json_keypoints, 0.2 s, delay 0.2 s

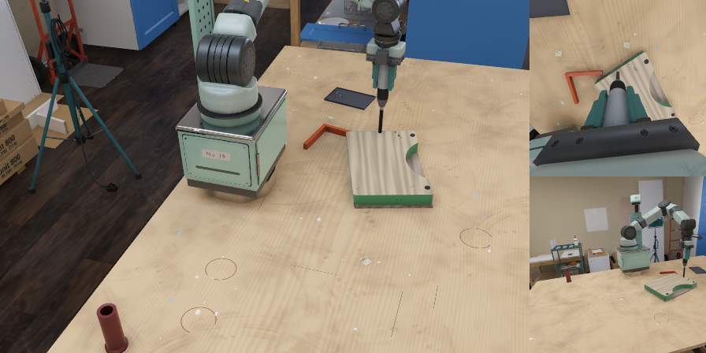R 328 293 961, 1 0 -100, 99 -10 1, 32. Camera 557 -1236 1749, -30 76 -58, 94 34 -5
{"arm": {"points": [327.2, 292.9, 1080.9, 302.3, 295.3, 960.7, 353.8, 290.0, 961.1]}}

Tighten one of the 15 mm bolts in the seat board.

{"arm": {"points": [327.2, 293.2, 1079.1, 317.4, 294.4, 959.1, 337.4, 292.3, 959.1]}}
